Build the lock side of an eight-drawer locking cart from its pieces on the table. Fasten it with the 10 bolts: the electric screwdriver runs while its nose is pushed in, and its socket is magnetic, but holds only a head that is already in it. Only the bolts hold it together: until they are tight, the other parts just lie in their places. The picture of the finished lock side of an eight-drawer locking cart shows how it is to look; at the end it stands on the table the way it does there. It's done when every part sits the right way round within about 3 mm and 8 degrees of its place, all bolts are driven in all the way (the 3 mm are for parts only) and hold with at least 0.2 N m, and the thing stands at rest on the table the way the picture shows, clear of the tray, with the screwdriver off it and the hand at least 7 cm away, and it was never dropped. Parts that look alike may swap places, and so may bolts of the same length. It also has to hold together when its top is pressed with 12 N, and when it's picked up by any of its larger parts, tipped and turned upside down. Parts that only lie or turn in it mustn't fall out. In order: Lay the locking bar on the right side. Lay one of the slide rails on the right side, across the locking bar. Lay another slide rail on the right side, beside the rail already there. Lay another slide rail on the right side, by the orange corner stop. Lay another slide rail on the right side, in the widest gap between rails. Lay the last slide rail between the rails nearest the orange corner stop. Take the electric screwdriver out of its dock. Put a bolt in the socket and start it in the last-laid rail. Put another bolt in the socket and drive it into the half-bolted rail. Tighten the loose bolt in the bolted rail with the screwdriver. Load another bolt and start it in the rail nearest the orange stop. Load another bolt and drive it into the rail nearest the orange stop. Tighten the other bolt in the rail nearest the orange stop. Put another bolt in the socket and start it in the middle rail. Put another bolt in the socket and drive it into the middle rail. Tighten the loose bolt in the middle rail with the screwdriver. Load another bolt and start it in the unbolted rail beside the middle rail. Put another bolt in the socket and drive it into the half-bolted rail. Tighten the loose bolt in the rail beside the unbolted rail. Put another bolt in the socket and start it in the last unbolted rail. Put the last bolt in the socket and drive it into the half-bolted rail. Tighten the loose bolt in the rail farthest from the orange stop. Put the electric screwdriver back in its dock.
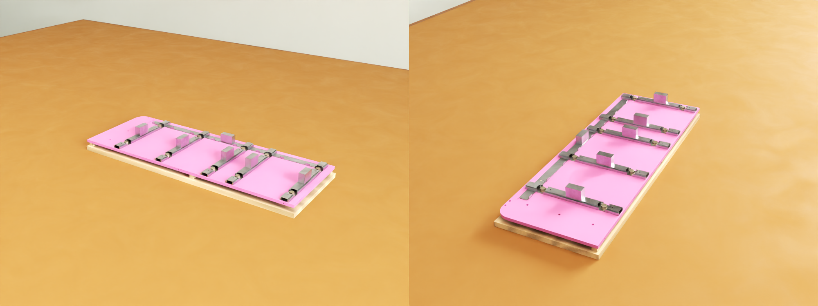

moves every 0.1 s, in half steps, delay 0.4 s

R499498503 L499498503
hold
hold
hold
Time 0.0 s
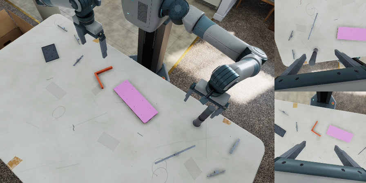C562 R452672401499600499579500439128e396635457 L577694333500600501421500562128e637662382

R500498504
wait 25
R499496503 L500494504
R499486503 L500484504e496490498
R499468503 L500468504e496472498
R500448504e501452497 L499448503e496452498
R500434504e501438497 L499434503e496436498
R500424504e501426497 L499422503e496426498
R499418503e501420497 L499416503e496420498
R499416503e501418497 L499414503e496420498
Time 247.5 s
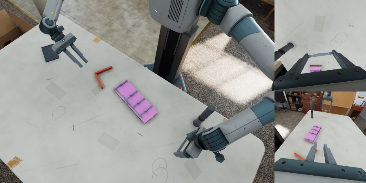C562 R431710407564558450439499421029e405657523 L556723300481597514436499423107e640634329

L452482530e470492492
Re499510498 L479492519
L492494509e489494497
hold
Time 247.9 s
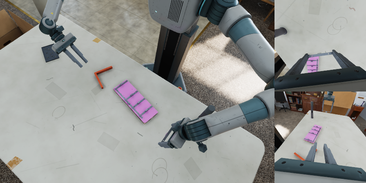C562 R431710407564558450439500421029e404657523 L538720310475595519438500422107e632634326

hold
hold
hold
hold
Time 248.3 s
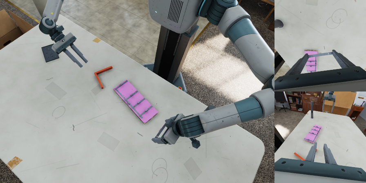C562 R431710407564558450439499421029e404657523 L534718313473594520438499421107e630633326

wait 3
B500498500
B500489500
B500474500
B500459501
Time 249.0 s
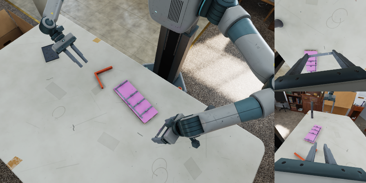C562 R431710407564558450439500421029e404657523 L534718313473594521438499421107e630633326

B500447501
L493494508499500498500 B500441500
B499442500
B499449500
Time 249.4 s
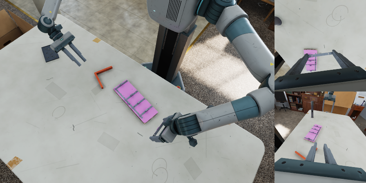C562 R422710413564559450439499421029e397657529 L525719320472594521438499421107e623633331

R510496497500500500500 B500461500
B500476500
hold
hold
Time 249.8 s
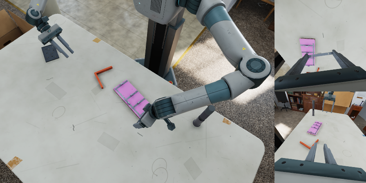C562 R405710427565558450439500421029e379657543 L508718334474594520438500421107e605633346

hold
hold
hold
L496496505
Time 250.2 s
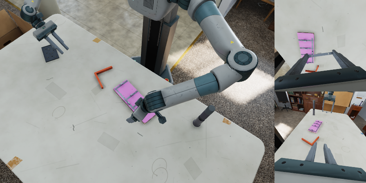C562 R401710430565558450439500421029e374657547 L504718337473594521438500421107e600633350

hold
hold
hold
hold
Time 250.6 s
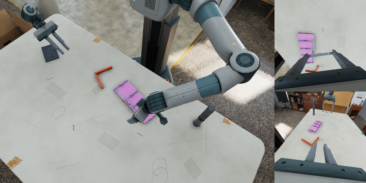C562 R401710431565558450439500421029e374657547 L504718337473594521438500421107e600633350

hold
hold
hold
hold
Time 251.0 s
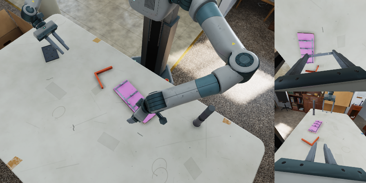C562 R401710430564558450439500421029e374657547 L504718337473594521438500421107e600633350

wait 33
R503498501499500498500 L498498504
R504496500494500494500 L491496512502500503500
R510494497488500484500 L477494525507500508500
R514488492476500470500 L457492546512500516500
R519484489465500455500 L437492564517500522500
R519480485456500444500 L415488581522500531500
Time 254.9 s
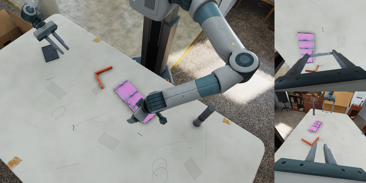C562 R401710430565557450439500421029e374658547 L503718337473594521438500421107e600633350

R517478486453502442500 L402486591527500535500e476538495
R517480486458502448500 L396482599529500539500
R520484486468502461500e525570476 L395482602529500539500
R528488484479500475500 L394478605529500539500
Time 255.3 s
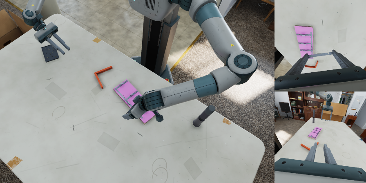C562 R404708429575535443440500420029e376666547 L495717345464589528438500421107e599636349

R533492481 L395480602529500539500
R527496487 L395482602530500540500
L396480599532498539500
R506498499 L394478600532498539500
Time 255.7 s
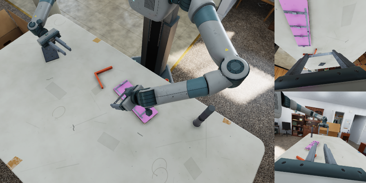C562 R407705426579504439439499421029e381678544 L478715361447574541438500421107e594643349

L394474600530498540500
L396476599529500539500
L399478597529500539500e435616531
L400478595529500539500
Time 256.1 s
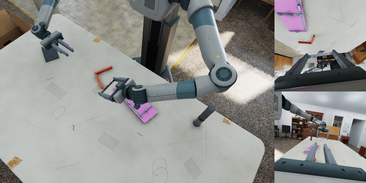C562 R410705424579501439439499421029e381680543 L458712379432551553438500421107e588655349

L401478592529498539500
L404478590528498537500
R503498501 L409480587526498533500
L417482580523498528500
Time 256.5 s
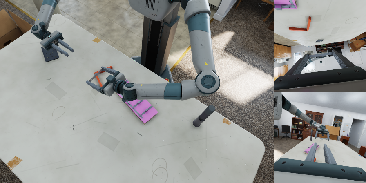C562 R410705424579501439439499421029e381680543 L442709395425527560438500422107e578673353

L424486572516498521500
L432492562510498513500
L440496553e437522527
L457498538
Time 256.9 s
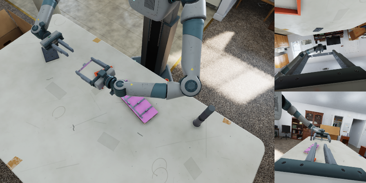C562 R410705424579501439439499421029e381680543 L427706408421505562438500421107e566692363

L476498526
hold
L499496505
hold
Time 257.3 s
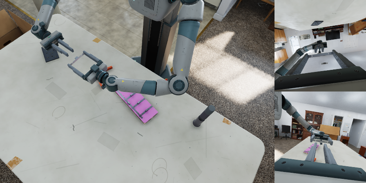C562 R409705424579501439439499421029e381680543 L417705416421500561439500421107e556699369

hold
hold
hold
L503498501
hold
